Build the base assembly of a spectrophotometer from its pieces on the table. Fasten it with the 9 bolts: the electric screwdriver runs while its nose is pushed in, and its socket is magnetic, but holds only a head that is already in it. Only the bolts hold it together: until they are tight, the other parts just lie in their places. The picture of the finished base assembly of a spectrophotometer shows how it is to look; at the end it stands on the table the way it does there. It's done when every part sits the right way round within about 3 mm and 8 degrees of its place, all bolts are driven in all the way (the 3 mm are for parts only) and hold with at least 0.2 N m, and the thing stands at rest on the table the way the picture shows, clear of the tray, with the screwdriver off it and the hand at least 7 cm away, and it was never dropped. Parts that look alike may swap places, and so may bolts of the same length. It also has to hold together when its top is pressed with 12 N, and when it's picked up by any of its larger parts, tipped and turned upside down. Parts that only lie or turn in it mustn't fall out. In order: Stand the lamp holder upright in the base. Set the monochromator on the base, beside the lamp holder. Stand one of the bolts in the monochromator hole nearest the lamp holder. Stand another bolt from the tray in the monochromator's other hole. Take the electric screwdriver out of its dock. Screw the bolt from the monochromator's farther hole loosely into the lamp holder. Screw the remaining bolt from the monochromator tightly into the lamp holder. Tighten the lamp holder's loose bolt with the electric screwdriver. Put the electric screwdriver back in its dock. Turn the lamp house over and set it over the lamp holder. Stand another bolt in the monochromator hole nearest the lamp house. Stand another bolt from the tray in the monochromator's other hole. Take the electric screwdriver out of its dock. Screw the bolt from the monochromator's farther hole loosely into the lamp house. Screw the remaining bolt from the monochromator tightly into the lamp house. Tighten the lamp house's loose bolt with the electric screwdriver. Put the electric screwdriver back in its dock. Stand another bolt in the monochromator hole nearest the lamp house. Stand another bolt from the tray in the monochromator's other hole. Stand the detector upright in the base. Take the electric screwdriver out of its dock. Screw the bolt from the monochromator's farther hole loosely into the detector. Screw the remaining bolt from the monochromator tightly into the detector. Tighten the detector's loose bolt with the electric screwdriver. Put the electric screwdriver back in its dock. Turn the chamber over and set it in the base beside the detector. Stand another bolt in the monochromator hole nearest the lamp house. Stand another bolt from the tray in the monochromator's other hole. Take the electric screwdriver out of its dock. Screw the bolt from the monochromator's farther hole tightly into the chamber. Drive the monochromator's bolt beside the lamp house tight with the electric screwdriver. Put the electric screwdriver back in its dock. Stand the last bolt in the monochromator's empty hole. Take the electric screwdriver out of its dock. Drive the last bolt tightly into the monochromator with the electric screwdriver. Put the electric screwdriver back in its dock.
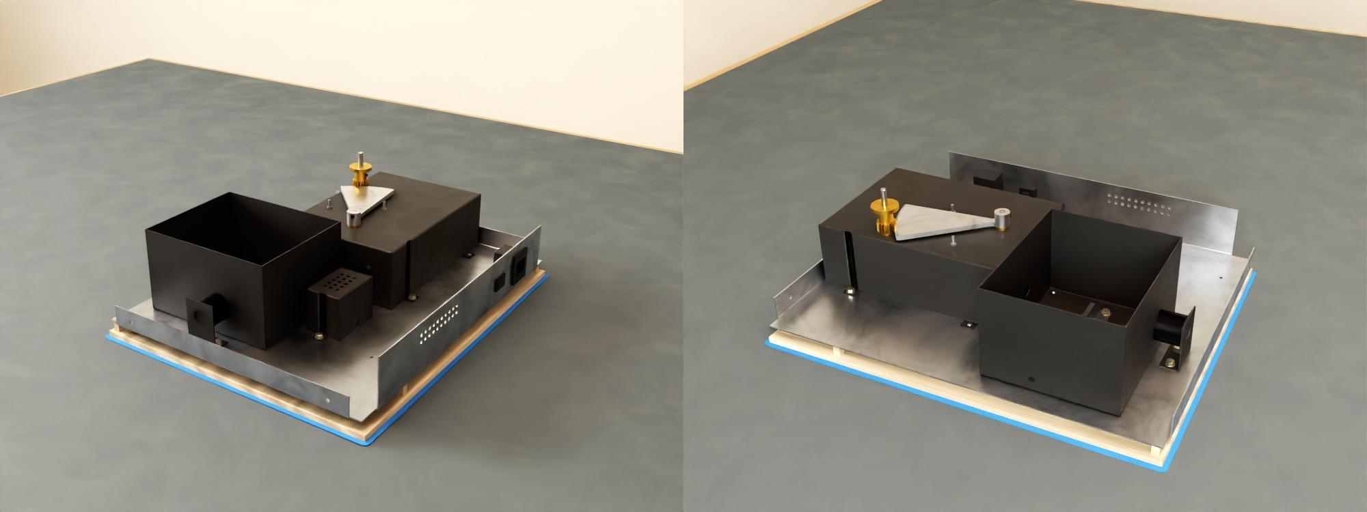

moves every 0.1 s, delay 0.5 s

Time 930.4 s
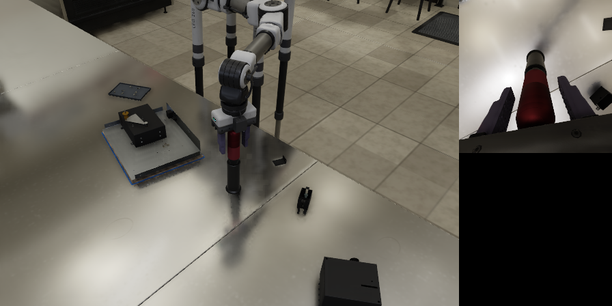C540 R504679463500600501589500545060e534618547

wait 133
R500496500
R500491500
R499483501
R500476501
R501470501
R500467500
R499469500
R499474500
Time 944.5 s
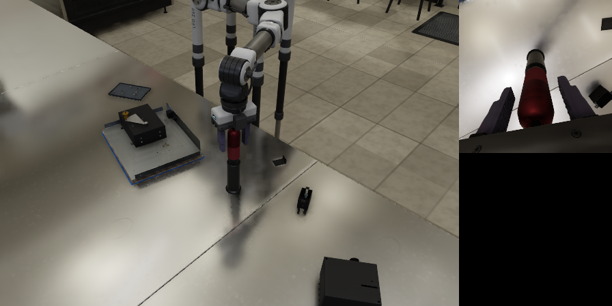C540 R504676463500600501589500545060e534617548

R500481500
R500488500
R500494500
hold
